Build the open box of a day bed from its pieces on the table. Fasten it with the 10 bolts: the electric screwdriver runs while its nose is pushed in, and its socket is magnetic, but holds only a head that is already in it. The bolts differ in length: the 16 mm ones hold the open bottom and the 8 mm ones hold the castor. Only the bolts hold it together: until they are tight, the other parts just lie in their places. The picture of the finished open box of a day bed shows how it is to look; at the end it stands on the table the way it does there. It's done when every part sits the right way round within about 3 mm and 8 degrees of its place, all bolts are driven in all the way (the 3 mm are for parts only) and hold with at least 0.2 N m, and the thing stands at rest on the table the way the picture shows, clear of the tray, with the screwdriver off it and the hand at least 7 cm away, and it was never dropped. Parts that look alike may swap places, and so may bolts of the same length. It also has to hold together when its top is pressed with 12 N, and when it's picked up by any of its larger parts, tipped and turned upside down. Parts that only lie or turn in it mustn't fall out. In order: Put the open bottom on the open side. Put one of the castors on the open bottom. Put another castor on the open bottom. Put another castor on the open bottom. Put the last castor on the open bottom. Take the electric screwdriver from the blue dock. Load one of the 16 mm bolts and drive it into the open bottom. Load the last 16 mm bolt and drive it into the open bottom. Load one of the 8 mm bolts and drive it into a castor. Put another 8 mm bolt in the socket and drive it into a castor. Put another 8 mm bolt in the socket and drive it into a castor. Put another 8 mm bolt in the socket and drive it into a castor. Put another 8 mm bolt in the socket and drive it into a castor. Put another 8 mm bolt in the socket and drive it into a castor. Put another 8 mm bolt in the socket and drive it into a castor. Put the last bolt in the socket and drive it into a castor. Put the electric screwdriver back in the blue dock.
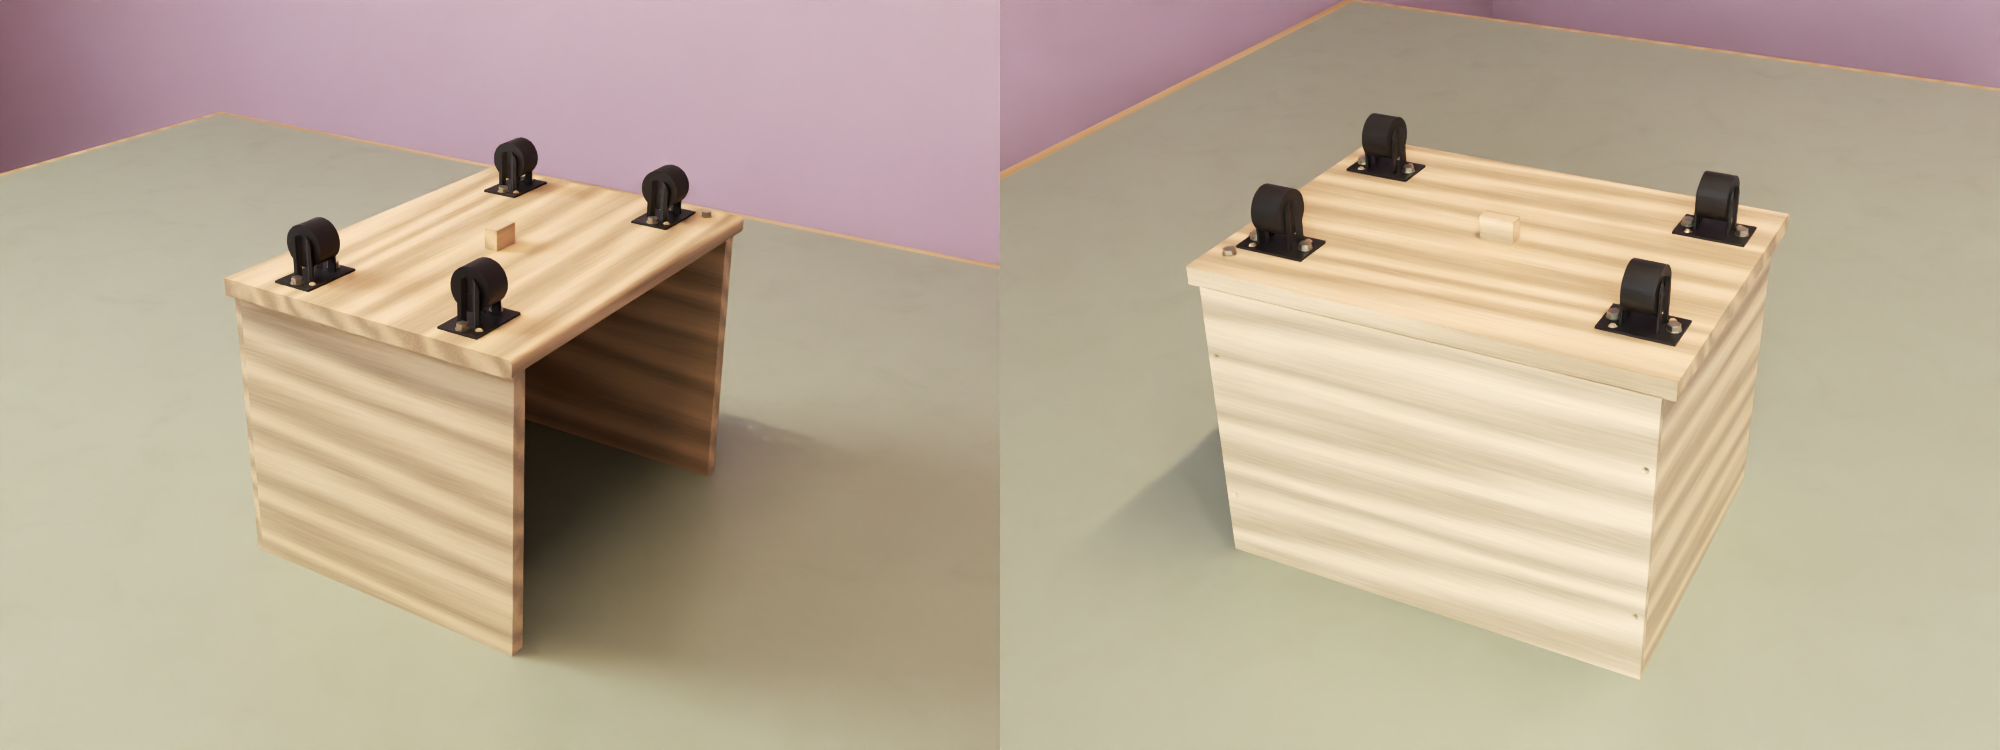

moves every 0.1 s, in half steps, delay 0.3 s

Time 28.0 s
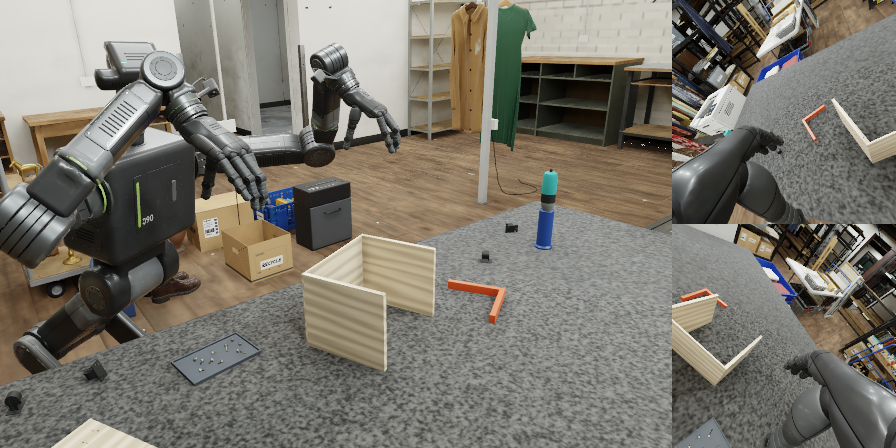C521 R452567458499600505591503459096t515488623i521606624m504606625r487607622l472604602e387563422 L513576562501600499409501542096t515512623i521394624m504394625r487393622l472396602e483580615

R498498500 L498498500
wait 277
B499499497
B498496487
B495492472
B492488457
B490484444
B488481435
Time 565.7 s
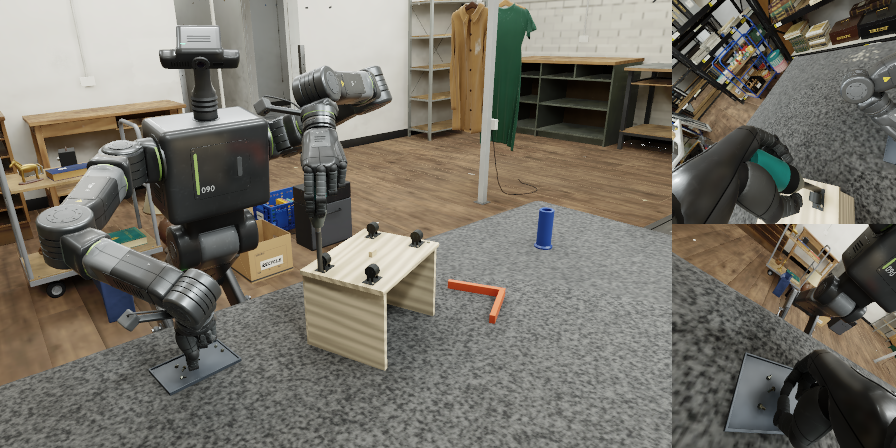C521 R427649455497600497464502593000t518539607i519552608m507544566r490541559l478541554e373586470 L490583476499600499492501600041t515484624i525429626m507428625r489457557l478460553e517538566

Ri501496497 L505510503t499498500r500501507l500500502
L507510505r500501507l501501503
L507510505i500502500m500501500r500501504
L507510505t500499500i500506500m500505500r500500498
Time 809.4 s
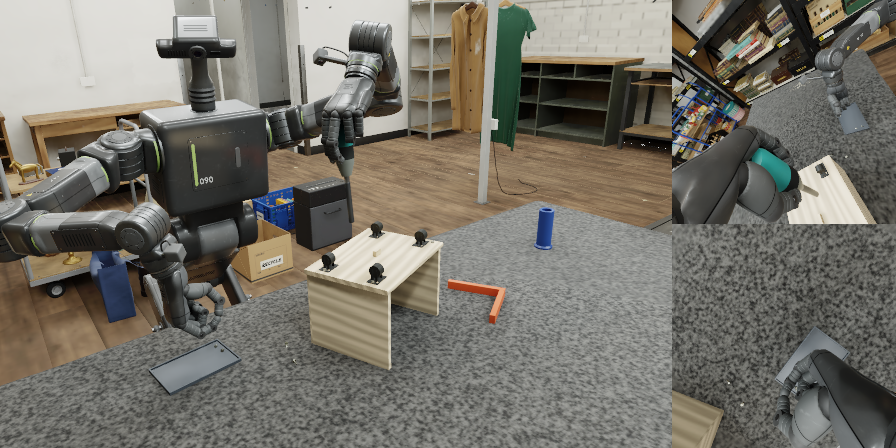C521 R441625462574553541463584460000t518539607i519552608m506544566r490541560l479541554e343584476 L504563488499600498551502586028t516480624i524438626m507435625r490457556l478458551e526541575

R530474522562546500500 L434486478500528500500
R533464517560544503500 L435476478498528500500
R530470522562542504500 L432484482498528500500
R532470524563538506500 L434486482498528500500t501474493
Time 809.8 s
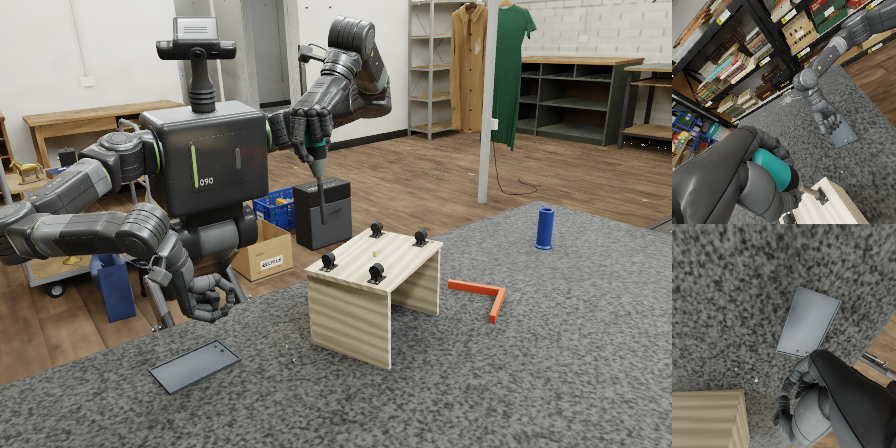C521 R447618465587538533458590508000t518539607i519552608m506544566r490541560l479541554e346585475 L492561482499600498566502575028t516480624i524438626m507435625r490457556l478458551e519541566

R532468522565534506500 L436484482500528500500
R532466522565532506500 L445488482500524500500
R529466520565530508500 L454496486498520500500
R532464522568526509500 L463504490498516500500
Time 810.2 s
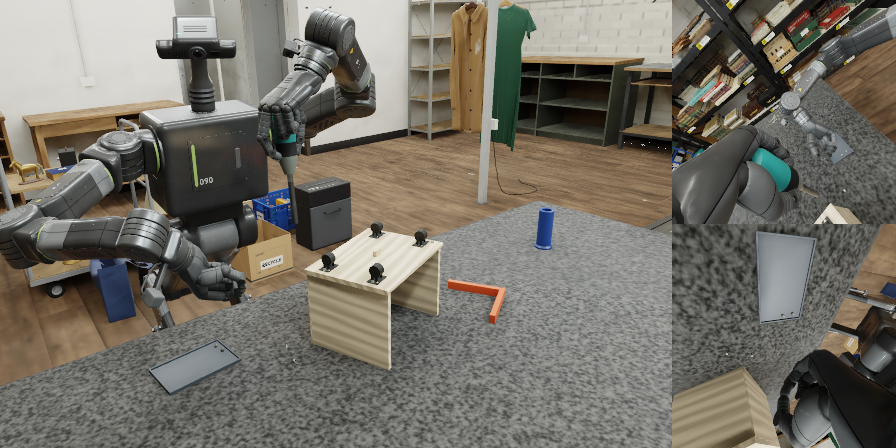C521 R454611467593529521464576554000t518539607i519551608m506544566r490541560l479541554e350587475 L479558476498600497579503561028t516479624i524438626m507435625r490457556l478458551e509538557

R533462521572524510500 L470508493498514500500e470496484
R534462523572520510500 L481514496t500474493
R530460522566516510500 L492520502i498509497
R523462519548512505500 L499522506
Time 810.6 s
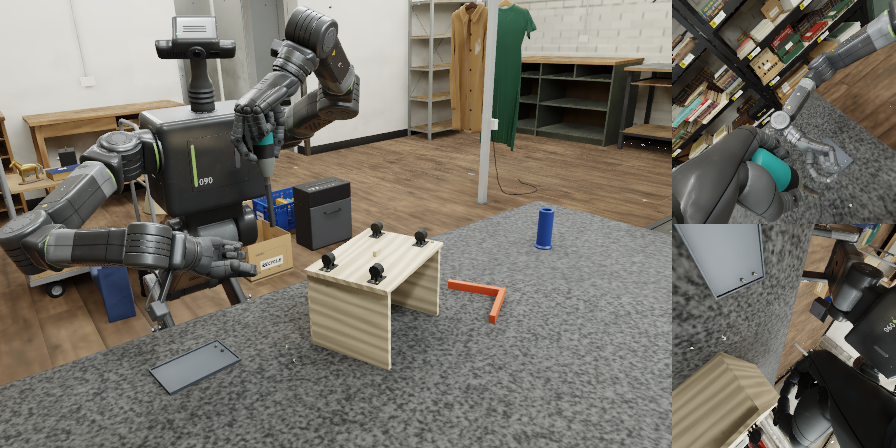C521 R460605469595527515474542587000t518539607i519551608m506544566r490541560l479541554e354590475 L471558472497600497586504550028t516479624i524438626m507435625r490457556l478458551e500538551

R515466513531508503500 L501518506500500500500
R506480507515504501500 L501512504
L499510504
hold
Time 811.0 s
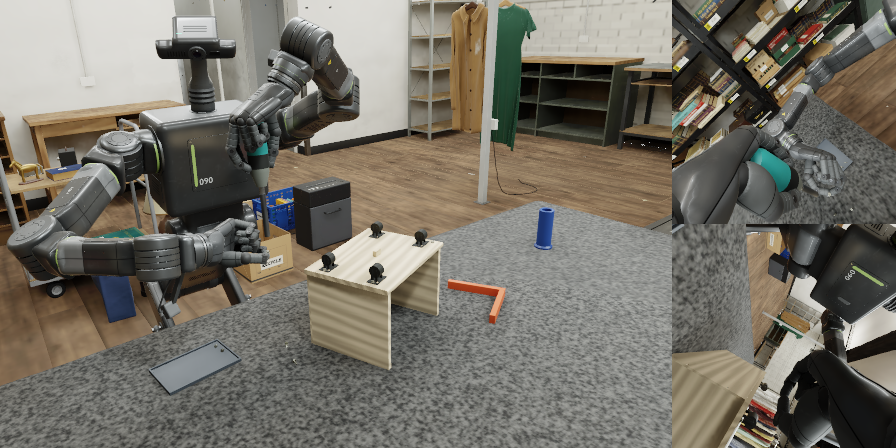C521 R466598472595526516483503598000t518539607i519551608m506544566r490541560l479541554e358593475 L469563471497600497588504548028t516479624i524438626m507435625r490457556l478458551e500539550

hold
L501496504
hold
hold
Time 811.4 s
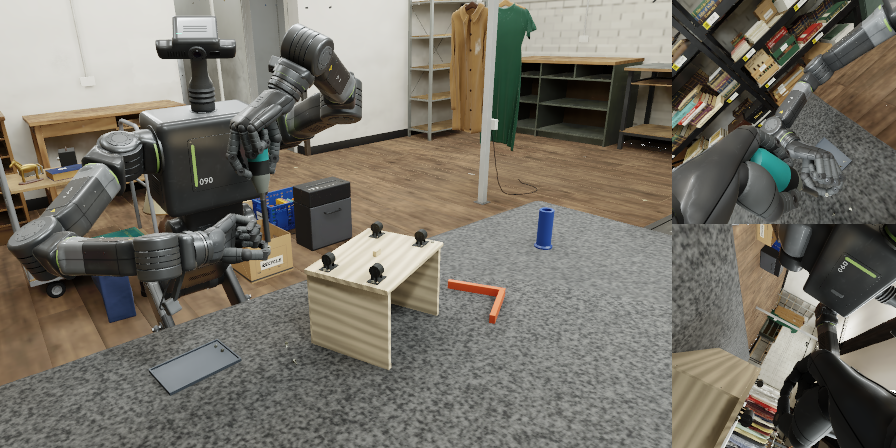C521 R466597472595526516484499599000t518539607i519551608m506544566r490541560l479541554e358593475 L469565471497600497588503548028t516479624i524438626m507435625r490457556l478458551e501541550

Rt500503498
hold
R501496504
hold
Ri501496498
hold
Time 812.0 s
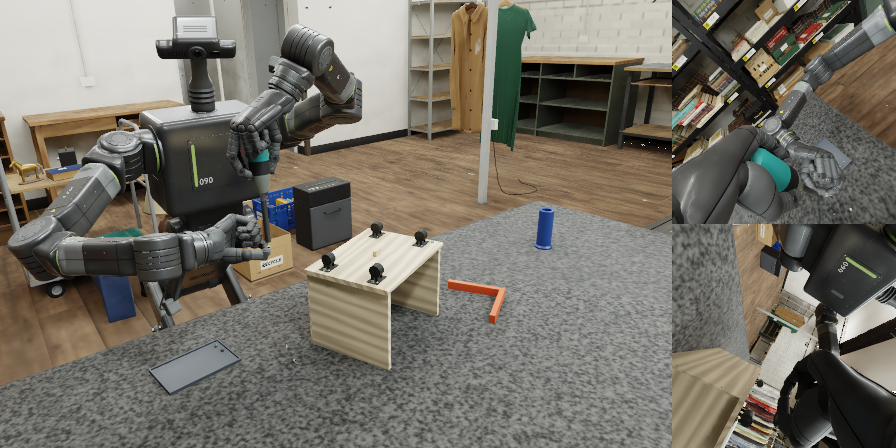C521 R466597472595526516484499599000t518539606i519551608m506544566r490541560l479541554e358593475 L469565471497600497588504548028t516479624i524438626m507435625r490457556l478458551e501541550

hold
hold
hold
hold
hold
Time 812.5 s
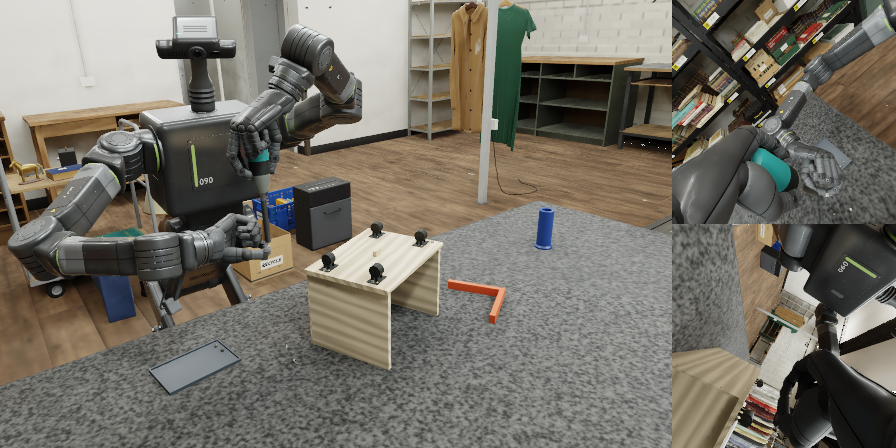C521 R466596472595526516484499599000t517539606i520551608m506544566r490541560l479541554e358593475 L469565471497600497588504548028t516479624i524438626m507435625r490457556l478458551e501541550

Lt500474493
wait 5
L501488506
L502478508
L502468510498502502500
L502466510
L504472509498500502500
Lt499474493
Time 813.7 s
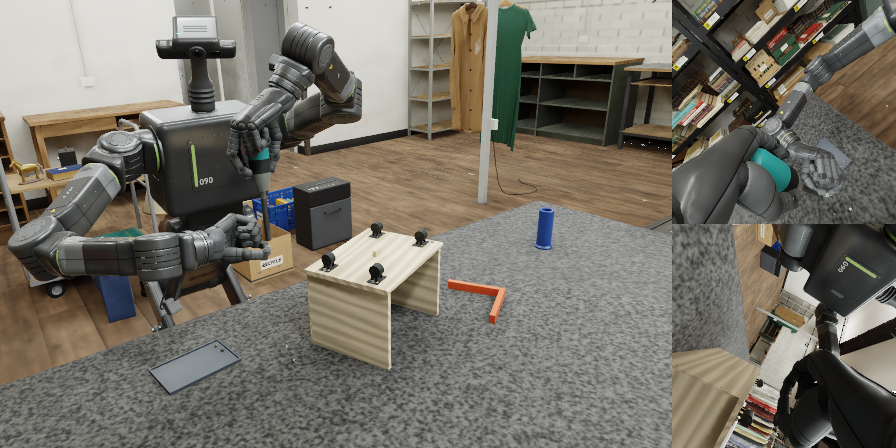C521 R466596472595526516484499599000t517539606i520551608m506544566r490541560l479541554e358593475 L469564471497600497588504548028t516479624i524438626m507435625r490457556l478458551e501540550

hold
Li499508497
hold
hold
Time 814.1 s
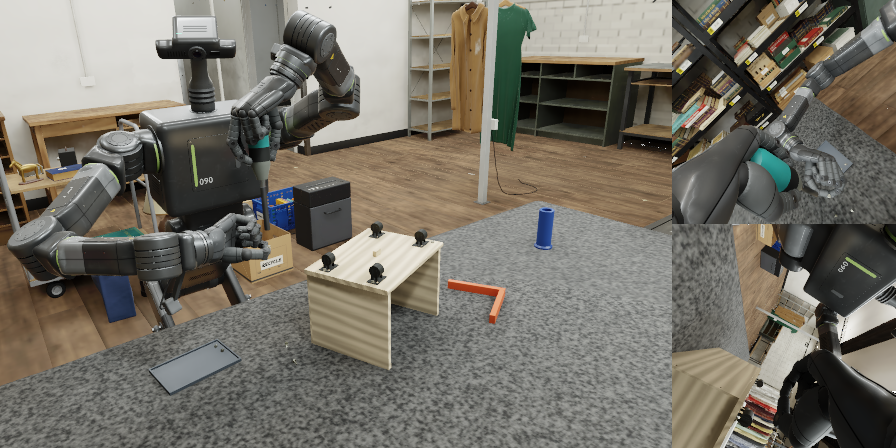C521 R466596472595526516484499599000t517539606i520551608m506544566r490541560l479541554e358593475 L469559472496600497588505548028t515479624i524438626m507435625r490457556l478458551e500539551

hold
Lt501474493
hold
hold
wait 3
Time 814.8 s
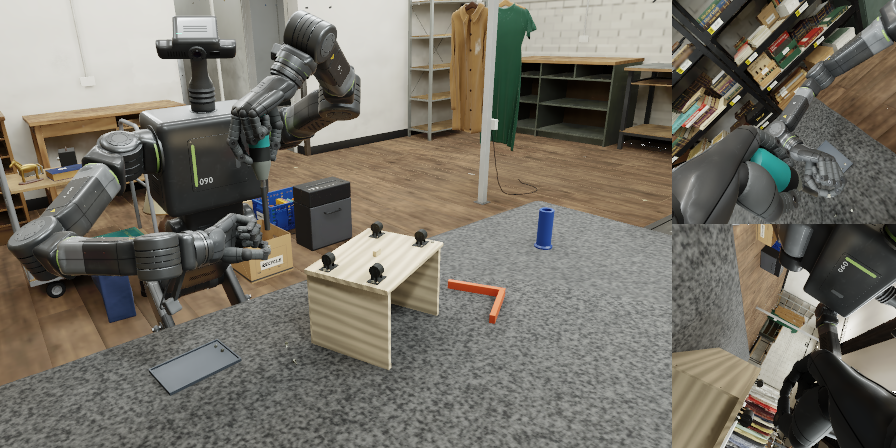C521 R466596472595526516484499599000t517539606i520551608m506544566r490541560l479541554e358593475 L469559472496600497588505548028t515479624i524438625m507434625r490457556l478458551e500539551

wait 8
L500496502
L500502500
L500510498
L499516496
L499516496
L497516495
L497516497e497504497
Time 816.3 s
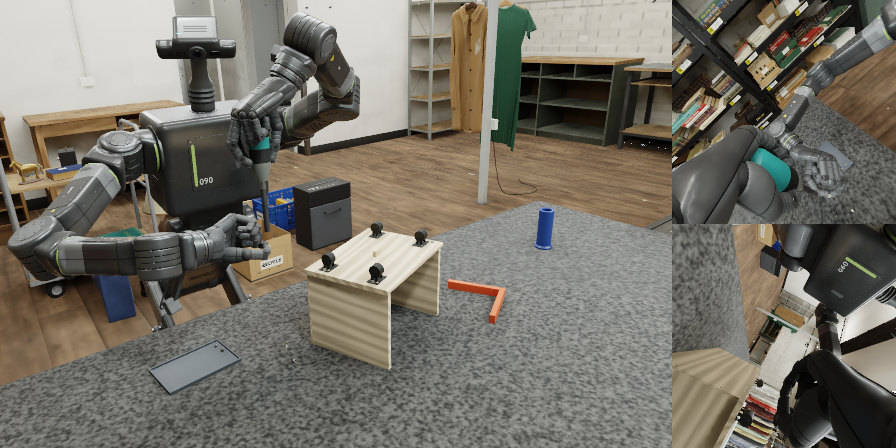C521 R466596472595526516484499599000t517539606i520551608m506544566r490541560l479541554e358593475 L469560471496600497588505548028t515479624i524438625m507434625r490457556l478458551e500539550

L499516496
L502510498t501474492
L500504500
hold
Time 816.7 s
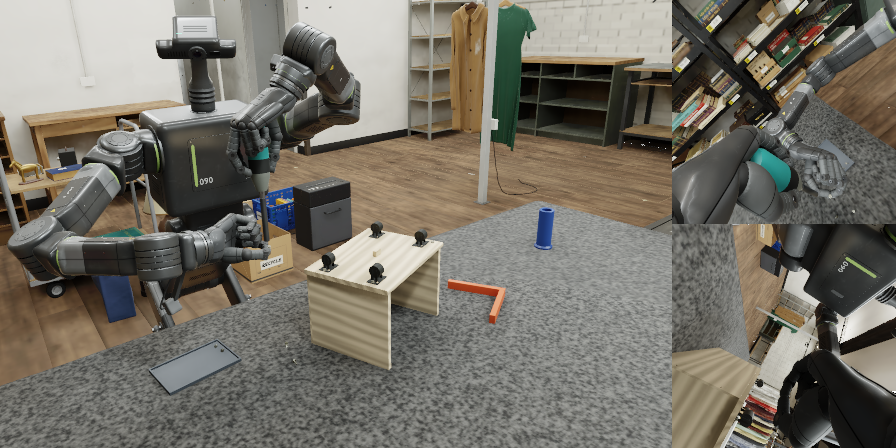C521 R466596472595526516484499599000t517539606i520551608m506544566r490541560l479541554e358593475 L469565470496600497588505548028t515479624i524438625m507434625r490457556l478458551e500541549

hold
hold
hold
hold
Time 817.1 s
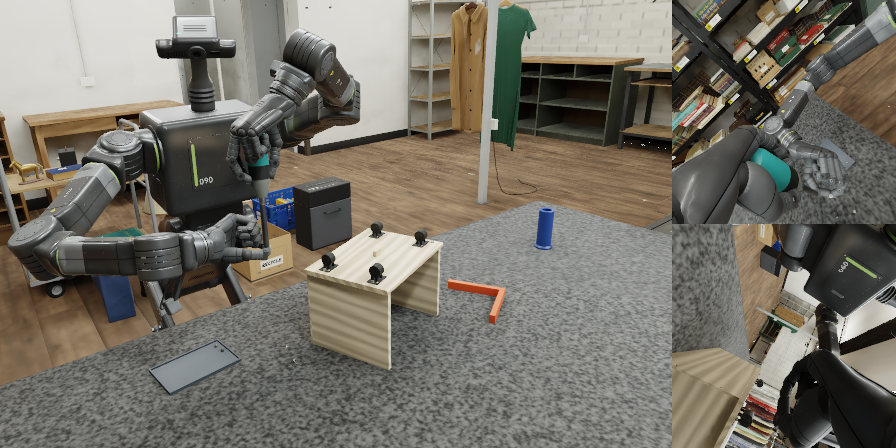C521 R466596472595526516484499599000t517539606i520551608m506544566r490541560l479541554e358593475 L469567469496600497588505548028t515479624i524438625m507434625r490457556l478458551e500542549

hold
L501496504
hold
hold
hold
hold
Lt501474493
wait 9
Rt501506497i501495496 L501496506
Rt501511494i502490493 L502498510
Rt502515491i503486490m500500499r500501498l500500499 L503500514
Rm500500498l500501498 L503500514
Rt502515491m500500497r500501498 L501500512
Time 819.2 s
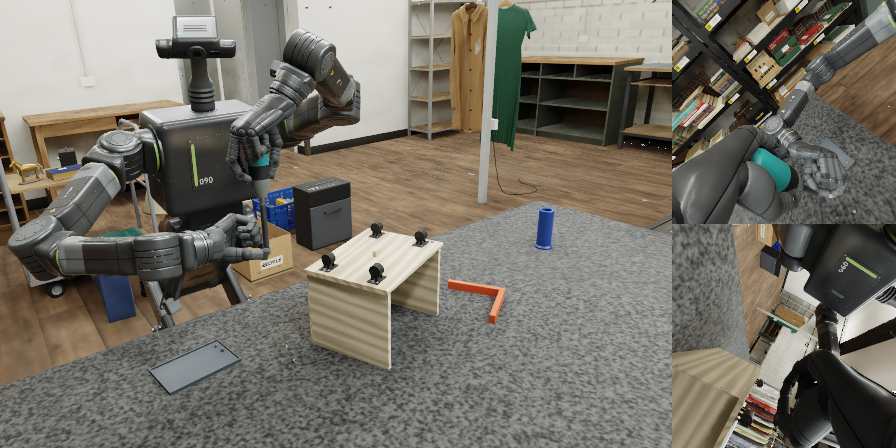C521 R466596472595526516484499599000t518539606i520551608m506544566r490541560l479541554e358593475 L469567469496600497588505548028t516479624i524438625m507434625r490457556l478458551e500542549

Rr500501498l500501498 L500500508
Rm500501498 L499502506
L500500502
L500500502
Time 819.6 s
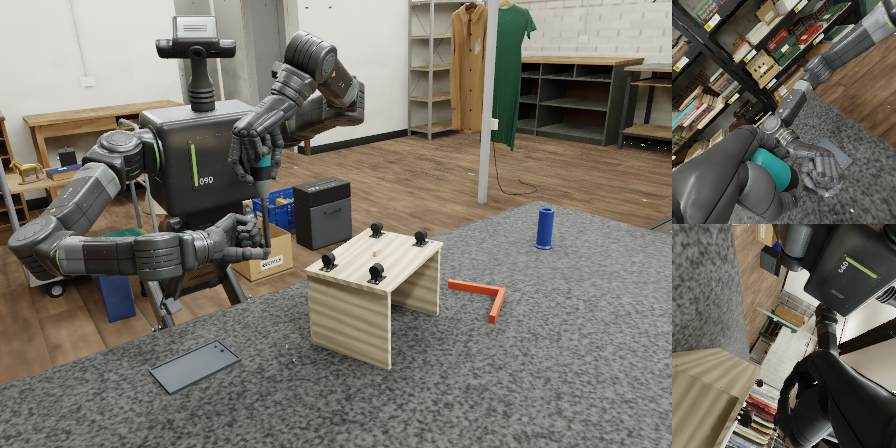C521 R466596472595526516484499599000t517539607i519551608m506544565r490542558l479541552e358593475 L469567470496600497588505548028t516479624i524438625m507434625r490457556l478458551e503542550

L498500502
L498502502
L500502502
L500504502t502474492
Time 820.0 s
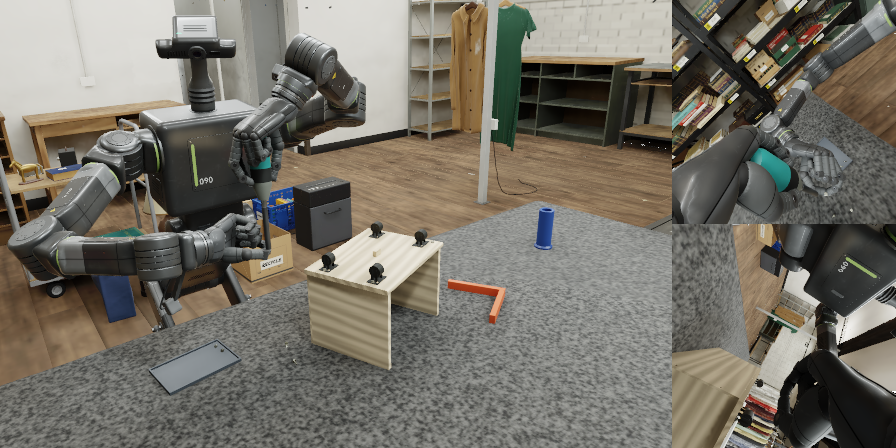C521 R466596472595526516484499599000t517539607i519551608m506545563r490543556l478542551e358593475 L469568470496600497588505548028t516479624i524438625m507434625r490457556l478458551e503543551

L501494504i498507498
R501496504
L499492506
Li499508497
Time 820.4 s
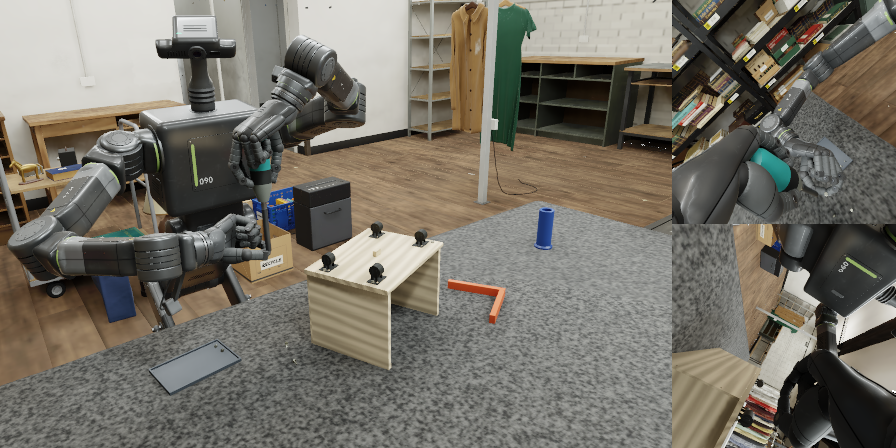C521 R466597472595526516484499599000t518539607i519551608m506545563r490543556l478542551e358593475 L469569470496600497588505548028t516479624i524438625m507435625r490457556l478458551e503544550

Lt500474492
R500498502
Li498508498
L501498504
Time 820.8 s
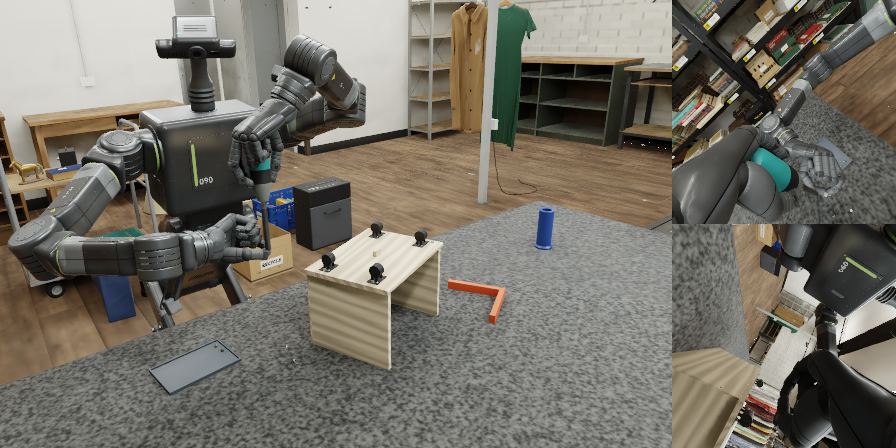C521 R466597472595526516484499599000t518539607i519551608m506545563r490543556l478542551e358593475 L469569470496600497588505548028t516479624i524438625m507434625r490457556l478458551e503543550

L501500504
L503500503500490500500
L500498502500476500500
L500498502500464500500
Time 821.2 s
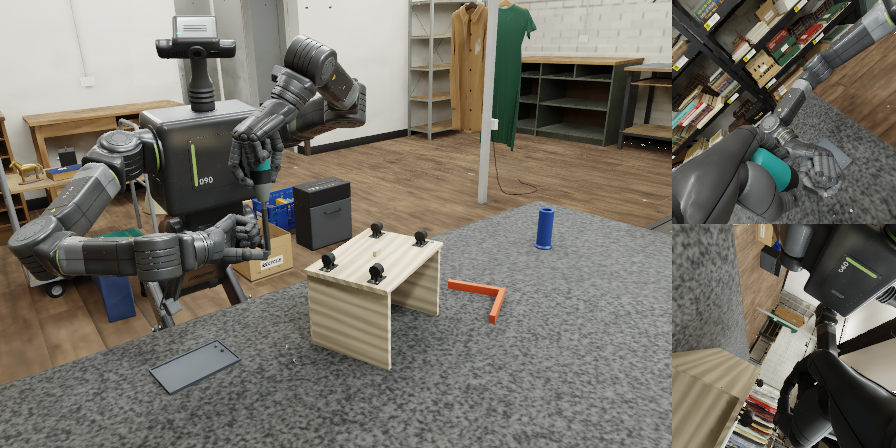C521 R466597472595526516484499599000t518539607i519551608m506545563r490543556l478542551e358593475 L469569470496600497588505548028t516479624i524438626m507434625r490457556l478458551e503544550

L503496503498462500500
L505496503498462500500
L505494503498462500500
L502496502500462500500e510478518
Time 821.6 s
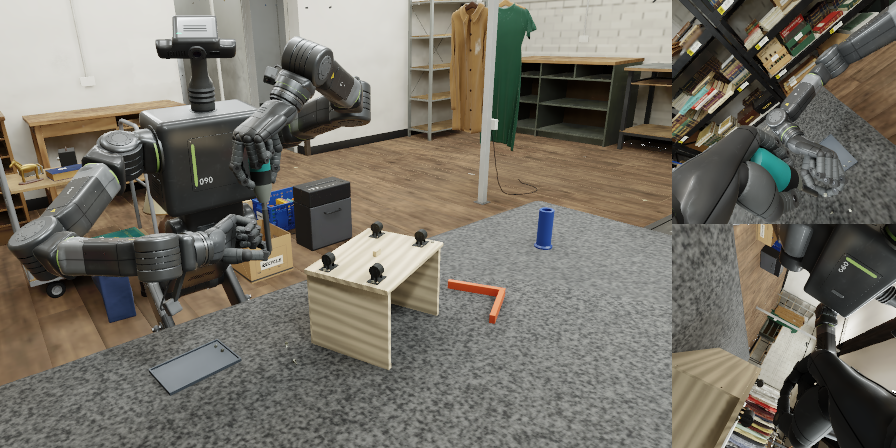C521 R466597472595526516484499599000t518539607i519551608m506545563r490543556l478542551e359593475 L469570471497600497579505562028t516479624i524438626m507434625r490457556l478458551e506543553

L502496502500464500500
L502494502500474500500
hold
L500492502
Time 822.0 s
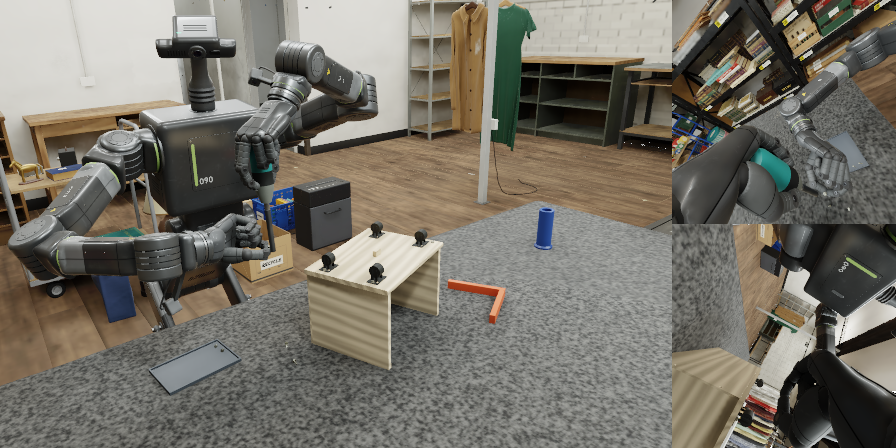C521 R466596472595526516484499599000t518539607i519551608m506545563r490543556l478542551e358593475 L470570472498600496561505579028t516479624i524438626m507434625r490457556l478458551e510541557

L498486502
L499486504t500474492
hold
hold
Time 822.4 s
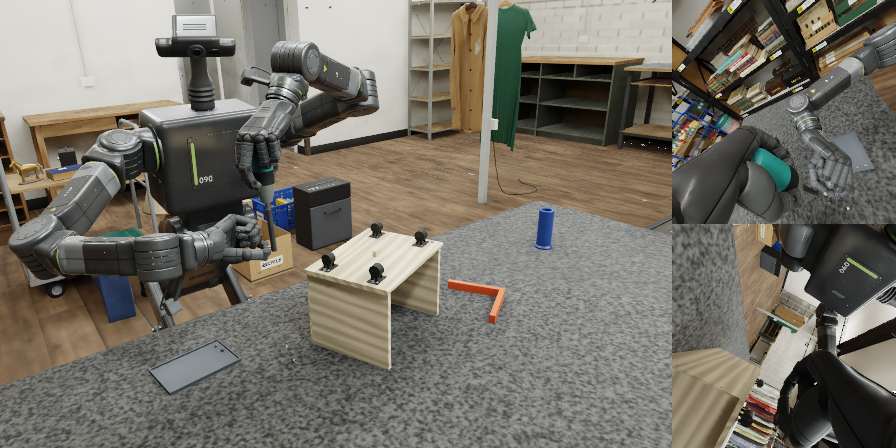C521 R466597472595526516484499599000t518539607i519551608m506545563r490543556l478542551e359593475 L470569473498600496554505584028t516479624i524438626m507434625r490457556l478458551e511538558

L501494504
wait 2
L499498504
L499504504500498500500
L501506504500488500500
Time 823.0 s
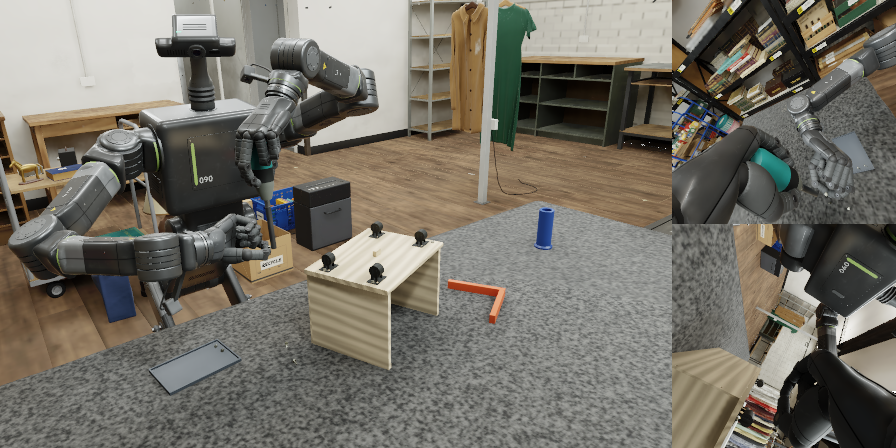C521 R466597472595526516484499599000t518539607i519551608m506545563r490543556l478542551e359593475 L470568473498600496554505584028t516479624i524438626m507434625r490457556l478458551e510538558

L504502501500472500500t499474492
L505496503500462500500
L503494503500456498500e493466514
L503494503500456498500
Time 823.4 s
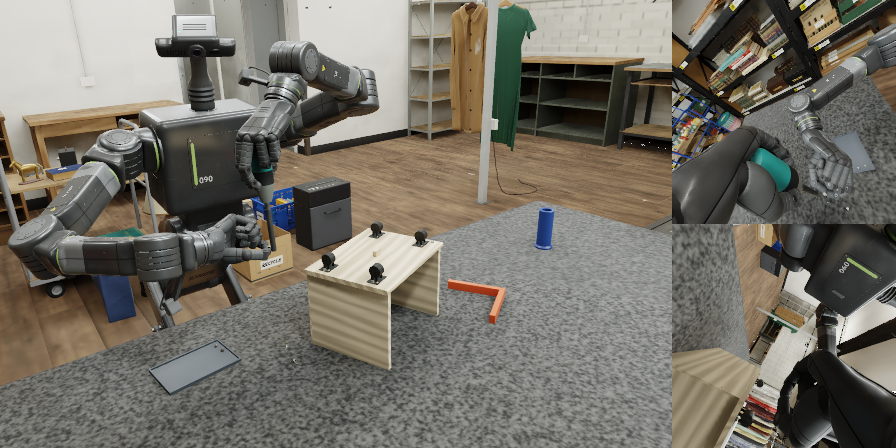C521 R466597472595526516484499599000t518539607i519551608m506545563r490543556l478542551e359593475 L469570473498600496550505587028t516479624i524438626m507434625r490457556l478458551e511538558

L503494503500456498500
L505496503498458500500
L505496503498458500500e481468506
L505496503500468500500
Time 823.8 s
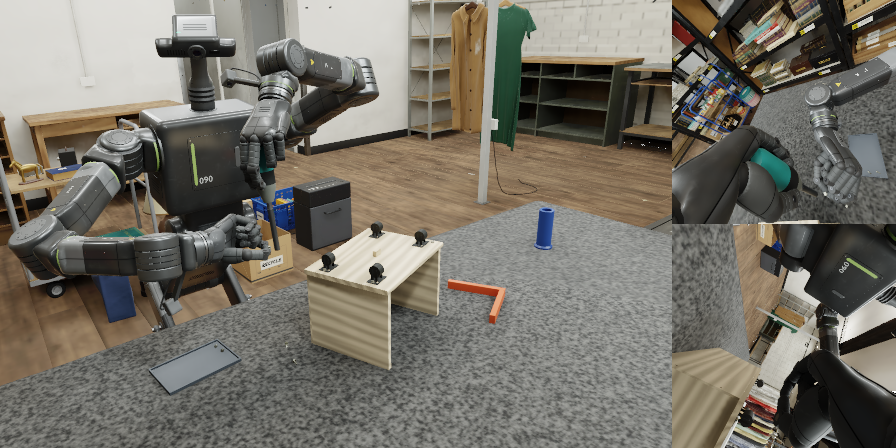C521 R466597472595526516484499599000t518539607i519551608m506545563r490543556l478542551e359593475 L469569474500600496523504597028t515479624i524438626m507434625r490457556l478458551e510533561

L501494504
L499492504
L501488506
L501486506
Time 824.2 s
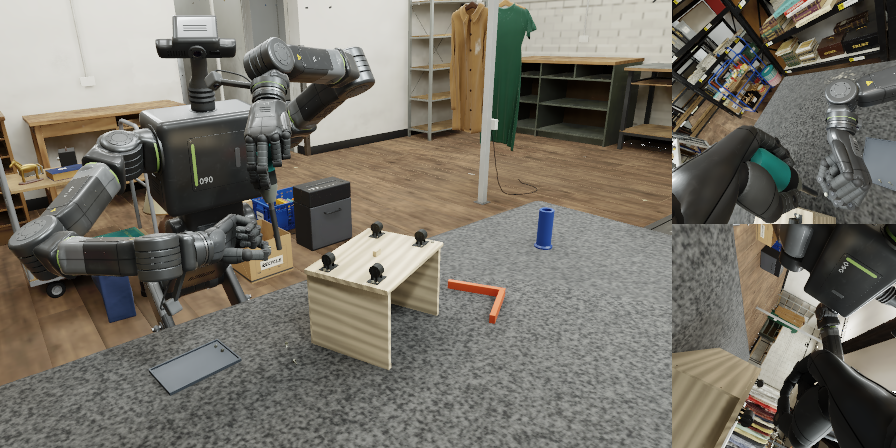C521 R466597472595526516484499599000t518539607i519551608m506545563r490543556l478542551e359593475 L468570475501600496499504600028t515479624i524438626m507434625r490457556l478458551e507527562

hold
hold
hold
hold
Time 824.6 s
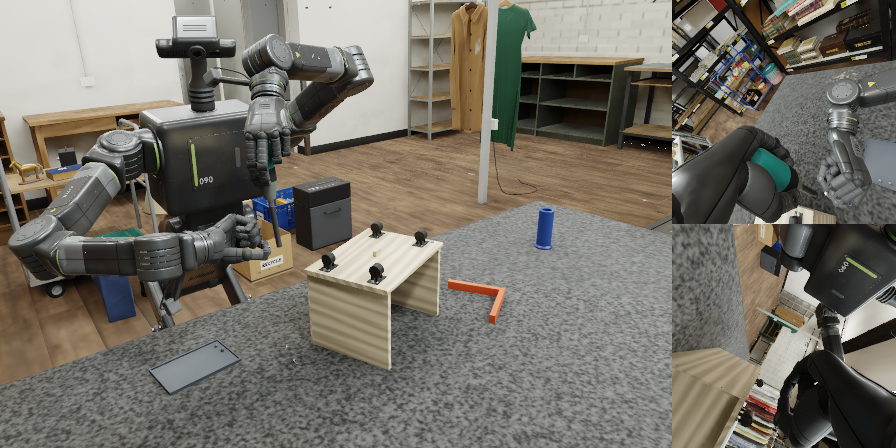C521 R466597472595526516484499599000t518539607i519551608m506545563r490543556l478542551e359593475 L468568476502600496499504600028t515479624i524438626m507434625r490457556l478458551e507526562

hold
L500498502t501474493
L501504504
L501504504500510500500
L499500504500526500500
L498496502500538500500
L497494503498542500500
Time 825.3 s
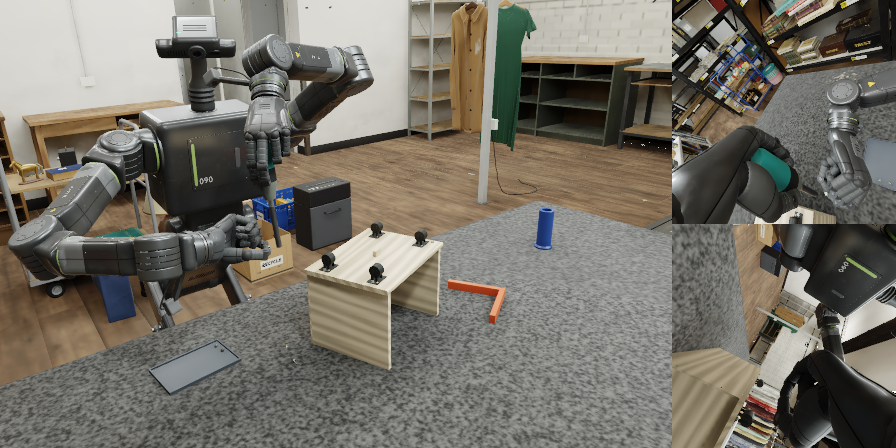C521 R466597472595526516484499599000t518539607i519551608m506545563r490543556l478542551e359593475 L468569475502600496499504600028t515479624i524438626m507434625r490457556l478458551e507527562

L497496503500544500500
L497494505500544500500
L497496505500544500500e503526487
L497496505500542502500
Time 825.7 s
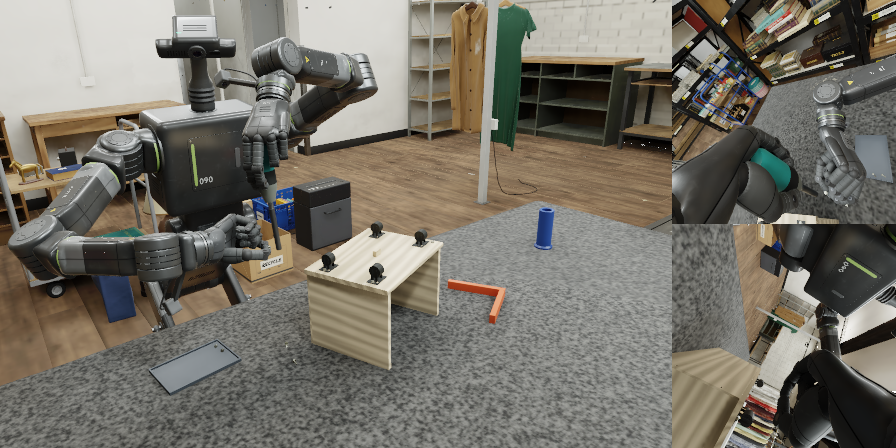C521 R466597472595526516484499599000t518539607i519551608m506545563r490543556l478542551e359593475 L469569475501600496520504598028t515479624i524438626m507434625r490457556l478458551e509531561

L497496505500532502500
hold
L499492504
L501486504
